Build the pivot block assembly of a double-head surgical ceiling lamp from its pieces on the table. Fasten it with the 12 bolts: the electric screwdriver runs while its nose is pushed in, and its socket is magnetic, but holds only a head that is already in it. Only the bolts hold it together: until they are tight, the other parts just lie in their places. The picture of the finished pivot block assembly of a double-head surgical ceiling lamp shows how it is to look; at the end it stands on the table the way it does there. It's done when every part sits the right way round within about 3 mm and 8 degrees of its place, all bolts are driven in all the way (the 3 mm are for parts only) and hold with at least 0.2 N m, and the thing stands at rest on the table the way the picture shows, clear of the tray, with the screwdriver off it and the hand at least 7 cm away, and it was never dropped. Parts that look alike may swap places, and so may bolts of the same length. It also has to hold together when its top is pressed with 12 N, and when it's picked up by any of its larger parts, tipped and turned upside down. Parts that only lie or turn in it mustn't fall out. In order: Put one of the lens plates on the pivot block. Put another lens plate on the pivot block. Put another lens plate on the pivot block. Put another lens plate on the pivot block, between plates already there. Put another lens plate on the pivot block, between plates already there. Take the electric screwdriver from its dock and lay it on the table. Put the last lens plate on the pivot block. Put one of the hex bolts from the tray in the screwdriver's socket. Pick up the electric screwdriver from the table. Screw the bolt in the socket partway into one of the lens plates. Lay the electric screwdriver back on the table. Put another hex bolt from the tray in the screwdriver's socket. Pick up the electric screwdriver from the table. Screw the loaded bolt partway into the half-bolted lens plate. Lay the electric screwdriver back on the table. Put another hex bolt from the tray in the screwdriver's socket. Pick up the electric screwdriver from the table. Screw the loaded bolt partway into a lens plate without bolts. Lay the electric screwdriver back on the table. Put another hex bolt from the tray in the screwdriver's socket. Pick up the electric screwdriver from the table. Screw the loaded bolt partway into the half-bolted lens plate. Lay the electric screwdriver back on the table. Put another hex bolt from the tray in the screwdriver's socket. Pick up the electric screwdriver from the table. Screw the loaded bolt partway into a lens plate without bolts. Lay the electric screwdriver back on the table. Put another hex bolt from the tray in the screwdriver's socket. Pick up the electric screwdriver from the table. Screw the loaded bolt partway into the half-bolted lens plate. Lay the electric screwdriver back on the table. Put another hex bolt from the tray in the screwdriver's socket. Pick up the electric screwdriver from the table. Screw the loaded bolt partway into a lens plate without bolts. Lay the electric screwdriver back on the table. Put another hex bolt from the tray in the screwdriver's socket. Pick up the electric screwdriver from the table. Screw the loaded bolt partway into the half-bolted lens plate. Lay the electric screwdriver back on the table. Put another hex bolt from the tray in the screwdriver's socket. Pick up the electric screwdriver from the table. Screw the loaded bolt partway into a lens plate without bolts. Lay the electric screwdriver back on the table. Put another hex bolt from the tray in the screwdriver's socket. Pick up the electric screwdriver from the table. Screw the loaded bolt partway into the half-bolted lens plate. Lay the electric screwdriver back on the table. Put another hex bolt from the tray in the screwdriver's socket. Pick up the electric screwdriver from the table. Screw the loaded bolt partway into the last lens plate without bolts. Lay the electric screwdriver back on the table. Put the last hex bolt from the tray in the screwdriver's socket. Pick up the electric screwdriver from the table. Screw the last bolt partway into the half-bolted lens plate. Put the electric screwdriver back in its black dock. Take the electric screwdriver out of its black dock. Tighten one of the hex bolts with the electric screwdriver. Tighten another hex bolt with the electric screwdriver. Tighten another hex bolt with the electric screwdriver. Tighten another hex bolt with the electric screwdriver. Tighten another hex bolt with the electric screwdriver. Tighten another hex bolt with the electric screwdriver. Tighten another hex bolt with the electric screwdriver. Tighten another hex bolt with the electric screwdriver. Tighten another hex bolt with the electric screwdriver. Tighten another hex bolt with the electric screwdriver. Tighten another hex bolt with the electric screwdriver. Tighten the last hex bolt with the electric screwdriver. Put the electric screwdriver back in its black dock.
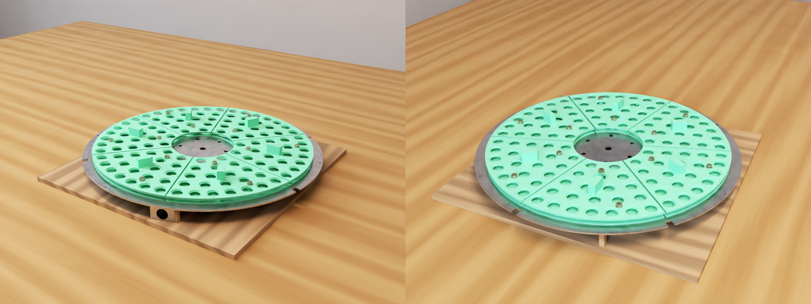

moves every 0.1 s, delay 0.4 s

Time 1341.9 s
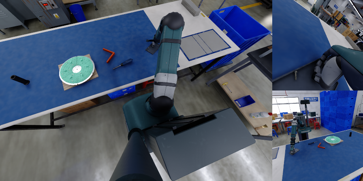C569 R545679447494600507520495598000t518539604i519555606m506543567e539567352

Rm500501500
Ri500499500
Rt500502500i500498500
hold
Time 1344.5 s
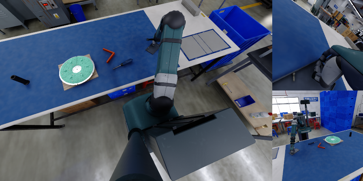C569 R545676447494600507521495598000t518541605i520554607m506545563e539565350

R469470491500495500500
R456484487501493500500
R448496485501492501500
R446499485501492501500
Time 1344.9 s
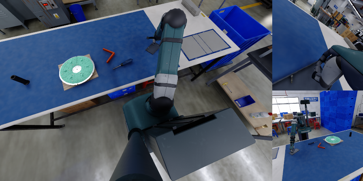C569 R544670447494600507520494598000t518541605i519554607m506545563e538561348

R445499484500491501500
R444499481500491501500
R445499479500491501500
R446500478501491501500
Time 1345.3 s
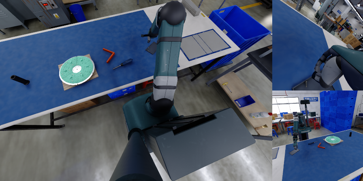C569 R528662442493599508511493599000t518541605i519554607m506545563e531553342

R447500477501491501500
R448500475500491502500
R450500472500491502500
R451500470500491501500
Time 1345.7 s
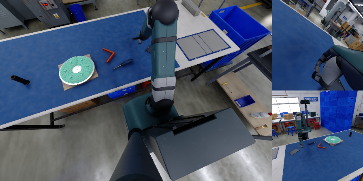C569 R506661435491599507498492600000t518541605i519554607m506545563e523550339

R452500468500491501500
R453500466501491502500
R455500463501491502500
R456500462500490501500
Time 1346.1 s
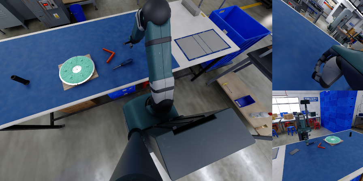C569 R485661425489599507485491599000t518541605i519554607m506545563e515548335

R458499461500490501500
R459499459500490502500t500503498
R461499457500490502500
R462500456500490502500
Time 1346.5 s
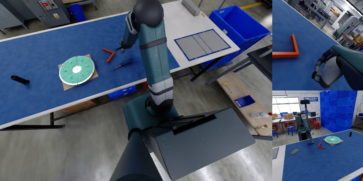C569 R466661411486599507473490596000t518541605i519554607m506545563e508545329

R468504461499491501500
R474511469499493501500
R482520479500495501500
R490527488
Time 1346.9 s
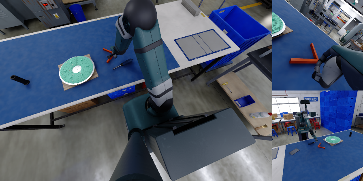C569 R449661394484599505459488591000t518541605i519554607m506545563e502542322

R496526494
R499519497
R500511499
R500505499500500500500
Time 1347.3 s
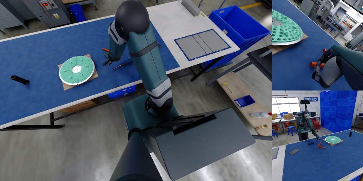C569 R439665382482598503450488586000t518541605i519553607m506545563e496543320

hold
hold
hold
hold
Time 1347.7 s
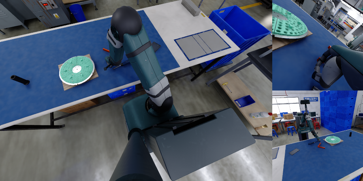C569 R438674380482598503449488585000t518541605i519553607m506545563e492548324

hold
Ri500497499
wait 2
R500500500499500499500t501505497i501496498
R502501497497500498500t501506496i501495497
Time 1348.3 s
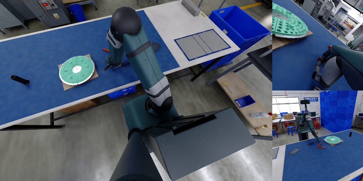C569 R438674380482598503449488585000t518541605i519553607m506545563e492549324

R503501495495501497500i501494497
R504502493493501495500
R503502492492501494500
R503503492491501494500t501507496
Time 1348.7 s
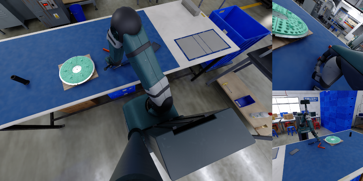C569 R438674380482598502449489585000t518541605i519553607m506544563e492549324

R504503492491502494500
R504502492492501494500m500501500
R504502492492501495500
R505503492492501494500
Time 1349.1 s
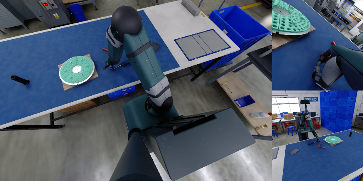C569 R440675376489599492450501587000t518540605i519553607m506544563e492547323

R505503494493501495500
R505503496495501496500
R504503498496501498500
R503502500498501499500
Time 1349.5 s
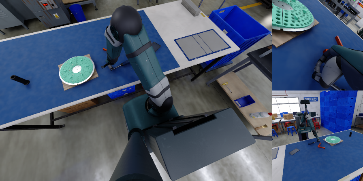C569 R442676372497598480453516587000t518541605i519553607m506545562e492547322

R502501501
R502500501500500500500
R502500501
R502500501
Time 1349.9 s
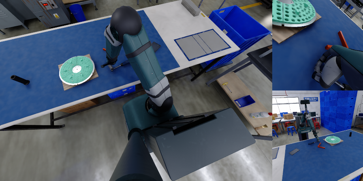C569 R443678371501596474455524586000t518541605i519553607m506545562e492548323

R501500501502500501500
R501500500506499504500
R501500500510498507500
R502500499513498509500
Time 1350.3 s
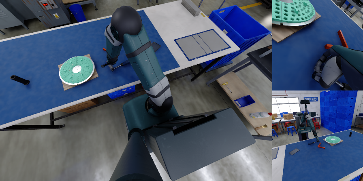C569 R444678371501596474455524586000t518541605i519553607m506545562e492548323

R502500499514498510500
R501500499514498510500
R501500499514497510500
R501500499514497509500
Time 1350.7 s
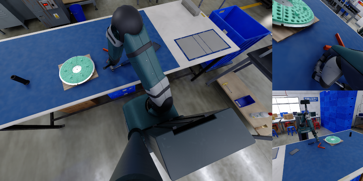C569 R444678372495598483452512587000t518541605i519553607m506545562e493547323

R502501499512498508500
R502501499509499506500
R501500499505499503500
R500500499501500500500
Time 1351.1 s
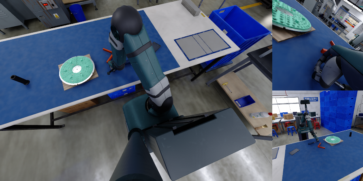C569 R444678372482598503449488585000t518541606i519553607m506545562e493547323

R500500500498500499500
R500500501497501499500
R500500500497501499500
R499500499
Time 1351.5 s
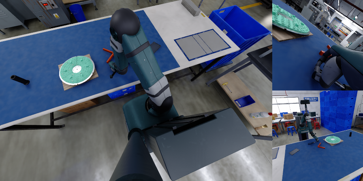C569 R445678372475596514449475582000t518541606i519553607m506545562e491550325

R498500499
R497500499500499500500
R497500498
R497499498
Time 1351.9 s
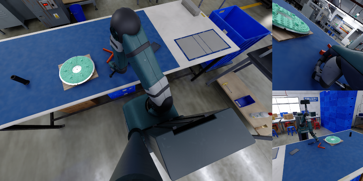C569 R445678372477597510449479584000t518541606i519553607m506545562e491549325

hold
R499500499
hold
hold
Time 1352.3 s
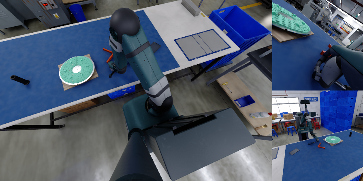C569 R443678371476597510449479583000t518541606i519553607m506545562e491549324

R500500500500500500500
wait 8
R502500498
R506500494
R508500494
R508500498500501500500
R505500502t500507496
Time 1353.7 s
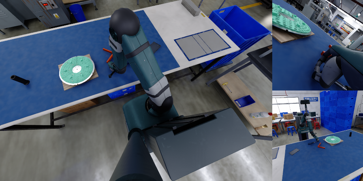C569 R443678371476597510448479583000t518541606i519553607m506545562e491549324

R501500504
R499500504500500499500
R499501504
R498500503
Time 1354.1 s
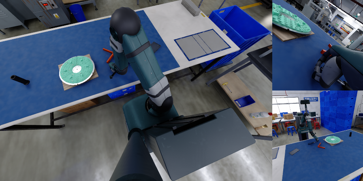C569 R446678369476597510449479583000t518541606i519553607m506545562e491549324

R496500500
R495499500500500501500
R495499503
R495499505
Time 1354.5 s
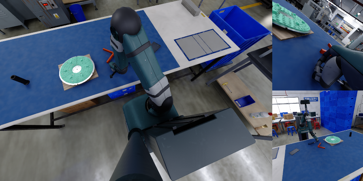C569 R446678371477597510449480584000t518541606i519553607m506545562e492549324

hold
hold
hold
hold
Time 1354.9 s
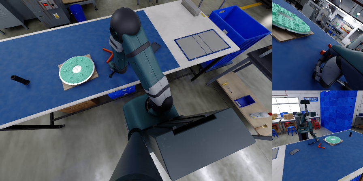C569 R444678372476597510449479584000t518541606i519553607m506545562e491549324

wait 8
R501500501502500500500
R501500502504499502500
R502500501504500502500
R502500501i501495498
hold
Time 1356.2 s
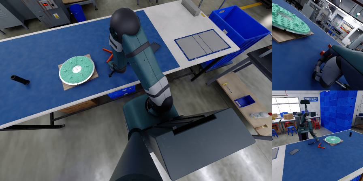C569 R443678372476597510449479584000t518541606i519553607m506545562e491549324

R501501501
R500501501498500499500t501507495
R500501501493501496500i501495497
R500500501489502493500
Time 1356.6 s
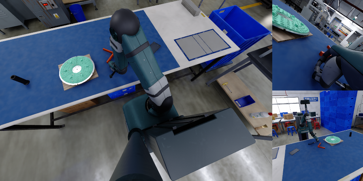C569 R444678373475596514449475582000t517541606i519553607m506545562e491550325

R500499502487502491500
R500499501486502490500
R500499501485503490500
R500499501486503490500
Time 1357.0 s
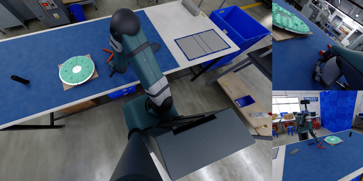C569 R444678373477597510449479584000t517541606i519553607m506545563e491550325

R500499502487502491500
R500500502489502492500
R501500501492501494500
hold
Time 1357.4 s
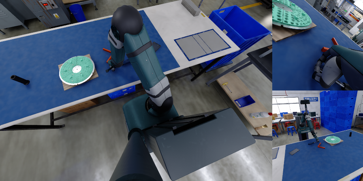C569 R444678373490599491451503587000t517541606i519553607m506545563e493547323

R501499501500500500500
R501499501502500502500
R501500500503500502500
R500500499502499502500
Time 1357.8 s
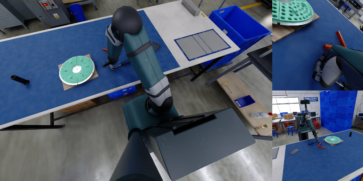C569 R445678373501597475455523586000t517541605i519553607m506545563e493548324

R498500499
R497500499
R497500499
R498500498
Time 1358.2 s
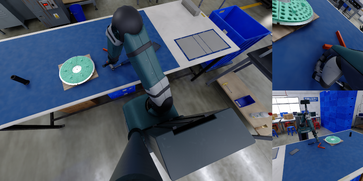C569 R445678373500597477455520587000t517541605i519553607m506545563e493548324

R498500498
R498500499
hold
hold
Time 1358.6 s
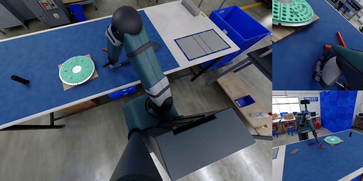C569 R444678373499597477454520587000t517541605i519553607m506545563e492548323

hold
hold
hold
hold
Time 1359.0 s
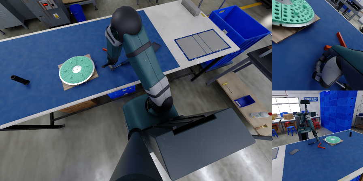C569 R443678372499597477454520587000t517541605i519553607m506545563e492548323

hold
hold
Rt502506496
hold
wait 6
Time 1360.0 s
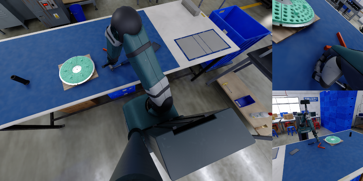C569 R443678372499597477454520587000t518541605i519553608m506545563e492548323

R503499502498501498500
R504498504496501497500
R504499504497501497500
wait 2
R501500501502500501500t501506497
R501500500506499504500
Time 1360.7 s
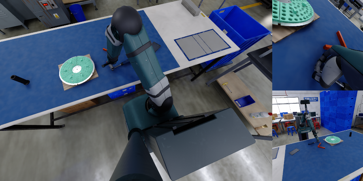C569 R444678373501597475455523586000t518541605i519553608m506545563e492548324

R502500499510499507500
R502500499512498509500
R502500499514498510500
R501500499514498510500
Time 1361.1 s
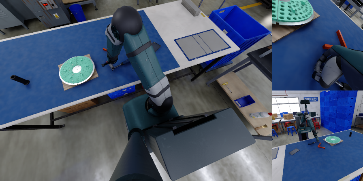C569 R445678373501597474455523586000t518541605i519553608m506545563e493548324

R501500499514497509500
R501501499514497509500t501507497i501494497
R501500499512498508500
R501500499509499506500
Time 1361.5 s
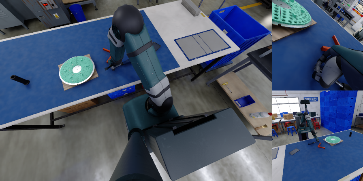C569 R445678374490599491452503587000t518541605i519553608m506545563e493547323

R501500499505499504500t501507496i501493496
R500500500501500501500
R500500500498500499500
R501500500497500498500
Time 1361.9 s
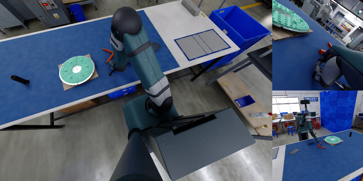C569 R445678374478597510450480584000t518542606i519553608m506545563e492549325

hold
R499499500498500499500
R498500499499500500500
R497500499
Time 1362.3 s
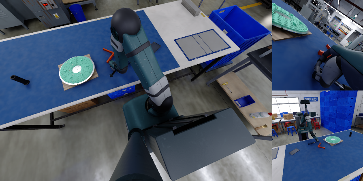C569 R445678374476596513450476583000t518542606i519553608m506545563e492550325

R497500498
R497500498
R497500498500500500500
hold
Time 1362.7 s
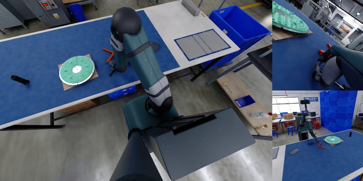C569 R445678374477597511450479584000t518542606i519553608m506545563e492549325

R500500500500500500500t502507496
hold
R500500500
hold
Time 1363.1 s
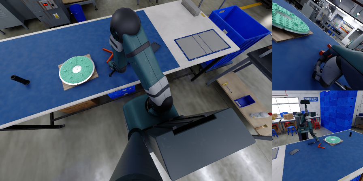C569 R444678373477597510449479584000t518542606i519553608m506545563e491549325

hold
hold
hold
hold
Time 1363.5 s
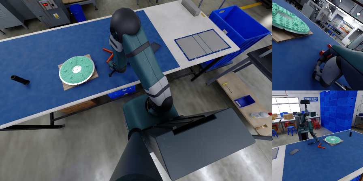C569 R444678373477597510449479584000t518542606i519553608m506545563e491550325

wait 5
R500499500497500498500
R500499501493501496500
R500499502491502494500
R501500502489502492500t501506497
R501499501488502491500
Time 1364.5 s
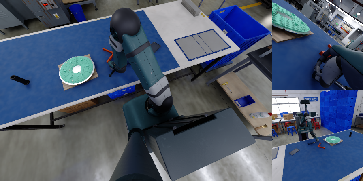C569 R444678373477597510449479584000t518542606i519553608m506545563e491550325

R500500500502500501500
R500500500507499505500
hold
hold
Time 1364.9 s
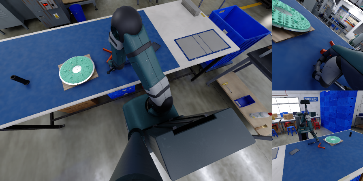C569 R444678373486599496450496587000t518542606i520552607m506545563e493547323

hold
hold
hold
hold
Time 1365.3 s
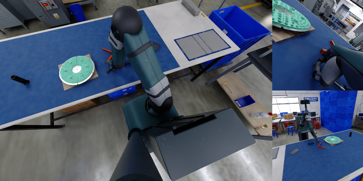C569 R444678373484599500450492586000t518543606i520552607m506545563e493548323

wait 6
Rt500504497i500496497m500499502
Rt500500499i500500499m500498507
Rt500494500i499506500m500498509
Rt500493501i499507501m500499506
hold
Rm500500502
Rm500500502
Rm500500502
